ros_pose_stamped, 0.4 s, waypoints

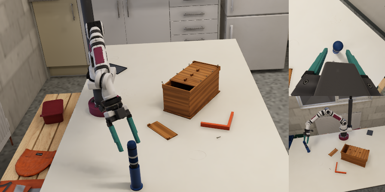R 191 -560 188, 32 -38 -87, -77 -64 0, 62. Camera 363 -1603 975, -8 87 -49, 100 5 -8
pose: {position: {x: 0.1912, y: -0.5600, z: 0.1882}, orientation: {x: 0.876, y: -0.408, z: 0.233, w: 0.111}}
gripper: {position: 0.0623}

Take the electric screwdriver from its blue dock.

pose: {position: {x: 0.1962, y: -0.5662, z: 0.1725}, orientation: {x: 0.876, y: -0.407, z: 0.233, w: 0.111}}
gripper: {position: 0.0478}
